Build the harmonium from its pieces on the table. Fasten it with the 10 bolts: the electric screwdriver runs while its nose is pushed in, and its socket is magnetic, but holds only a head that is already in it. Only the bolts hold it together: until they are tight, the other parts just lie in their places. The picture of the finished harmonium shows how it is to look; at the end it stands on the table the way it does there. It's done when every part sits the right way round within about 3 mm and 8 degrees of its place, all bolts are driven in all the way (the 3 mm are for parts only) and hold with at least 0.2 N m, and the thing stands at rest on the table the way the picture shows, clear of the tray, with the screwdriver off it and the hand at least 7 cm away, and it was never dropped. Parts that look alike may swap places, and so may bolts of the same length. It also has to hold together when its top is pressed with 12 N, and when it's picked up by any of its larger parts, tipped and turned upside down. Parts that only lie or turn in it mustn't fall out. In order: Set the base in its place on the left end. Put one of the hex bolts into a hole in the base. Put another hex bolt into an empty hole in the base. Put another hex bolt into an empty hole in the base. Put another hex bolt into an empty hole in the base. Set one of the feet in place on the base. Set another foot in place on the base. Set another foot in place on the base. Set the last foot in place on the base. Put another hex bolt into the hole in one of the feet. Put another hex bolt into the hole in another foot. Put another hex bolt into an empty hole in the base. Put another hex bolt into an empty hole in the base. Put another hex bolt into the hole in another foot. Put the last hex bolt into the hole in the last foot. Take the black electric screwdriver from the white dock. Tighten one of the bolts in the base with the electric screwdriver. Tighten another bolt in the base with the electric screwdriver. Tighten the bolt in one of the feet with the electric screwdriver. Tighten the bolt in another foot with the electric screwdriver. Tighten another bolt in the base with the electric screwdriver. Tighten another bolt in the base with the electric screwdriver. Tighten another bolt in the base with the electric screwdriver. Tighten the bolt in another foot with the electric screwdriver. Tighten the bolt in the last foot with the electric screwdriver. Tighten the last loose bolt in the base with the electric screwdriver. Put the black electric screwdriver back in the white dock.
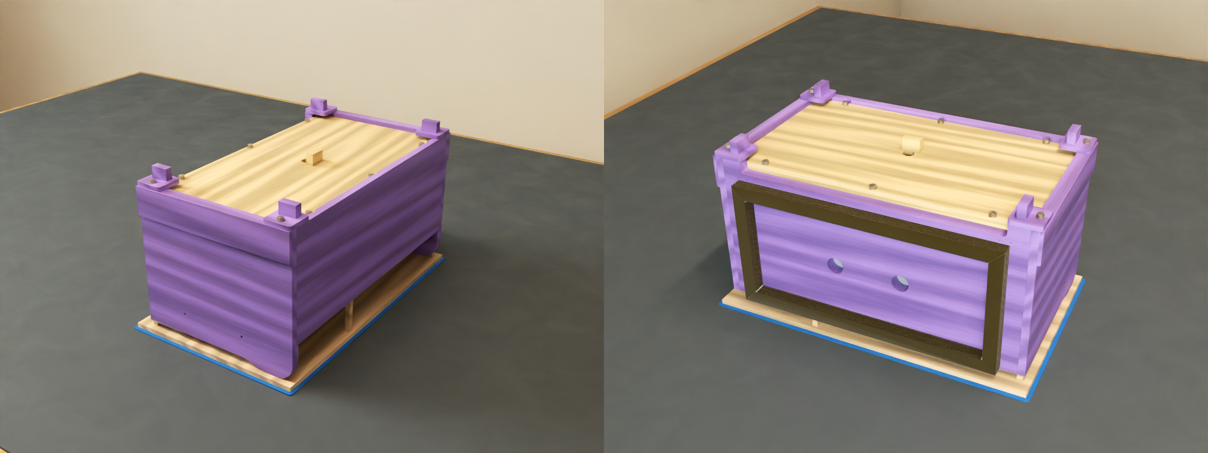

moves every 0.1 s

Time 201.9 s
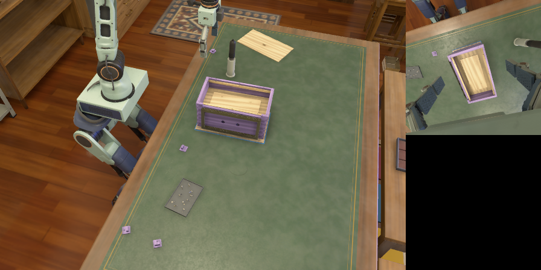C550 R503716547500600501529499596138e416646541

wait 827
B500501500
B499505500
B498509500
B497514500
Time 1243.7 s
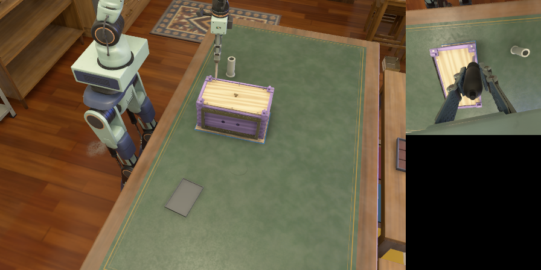C550 R512731555497600501510500599030e443611543

hold
hold
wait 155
R500500500
R499502500500500499500
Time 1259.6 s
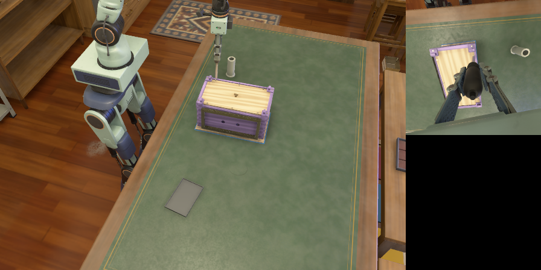C550 R512731555498600501510500599030e443611543

R498504501499500499500
R498504501
R499504501
R499503500
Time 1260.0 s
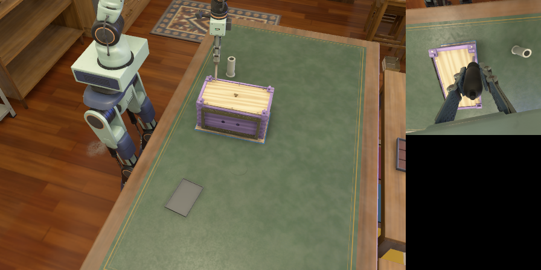C550 R511733555498600500510500599030e443611544

R499501500
R499501500
R500502500
hold
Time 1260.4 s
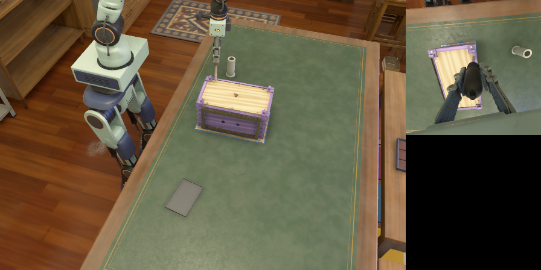C550 R511734555498600500510500599030e444611544

R500501500
R500502500
R500503500
R500504500
R500505500
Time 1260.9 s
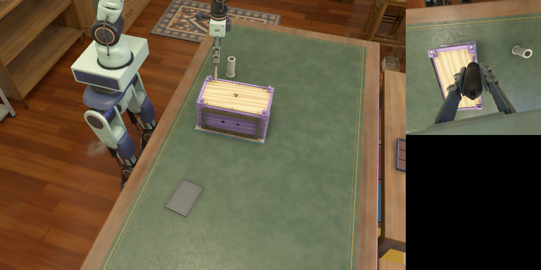C550 R511734555498600500510500599030e444611544

R500505500
R501506500
R501506500
R500506500
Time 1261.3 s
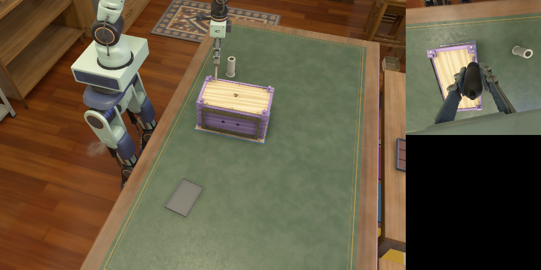C550 R511735556498600500510500599030e445611544

R500505501
hold
hold
hold
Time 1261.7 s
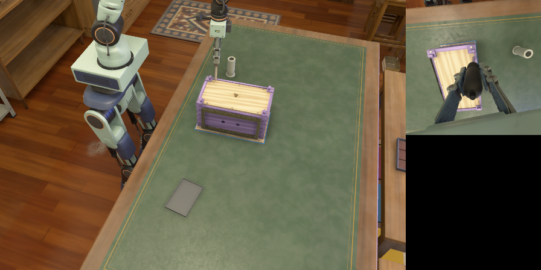C550 R511735556498600499510501599030e445612544

hold
R500504500
hold
R500505500
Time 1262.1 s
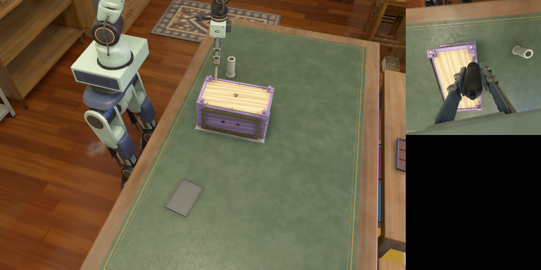C550 R511735556498600500510501599030e445612544

hold
hold
hold
hold
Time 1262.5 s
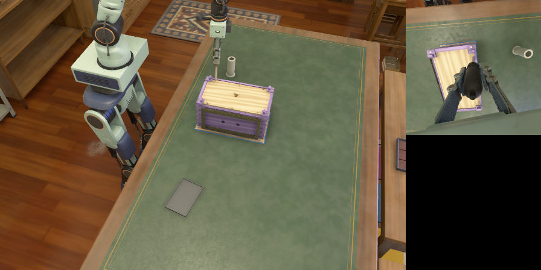C550 R511736556498600500510501599030e445612544

R500504500
hold
hold
hold
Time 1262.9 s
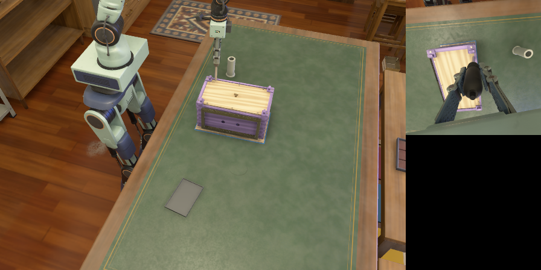C550 R511736556498600500510501599030e445612544

hold
hold
hold
hold
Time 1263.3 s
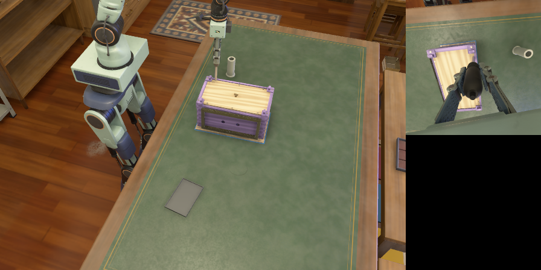C550 R511736556498600500510501599030e445612544

R499505500
hold
hold
hold
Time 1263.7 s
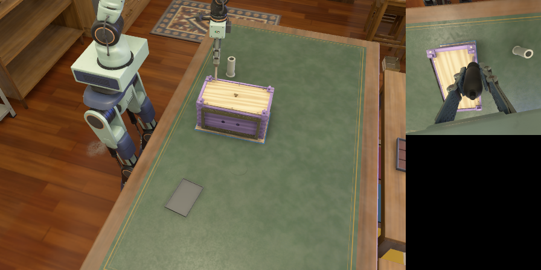C550 R511736556499600500510500599030e445612544

R500504500
hold
R500505500
hold
